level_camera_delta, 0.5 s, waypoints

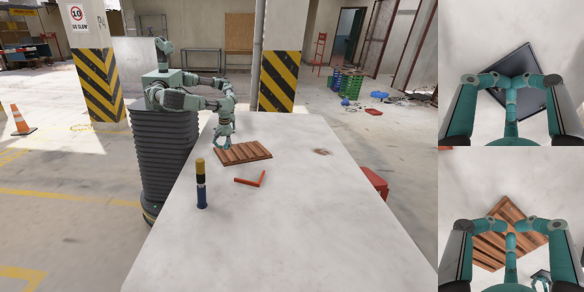R 26 600 1111, 0 100 0, -56 0 83, 14, tips 0 -15 132, 13 7 132, -13 7 133. L 59 698 1548, -12 99 -8, -83 -14 -54, 0, tips 0 8 131, 7 -4 131, -7 -4 131. Base. Camera 702, 0 47 88, 100 0 0

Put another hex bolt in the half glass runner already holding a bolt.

R500499502500500500501t500501500i499500500m501500500 L498456491498455510499t500498499i497501498m503502498 B500500500
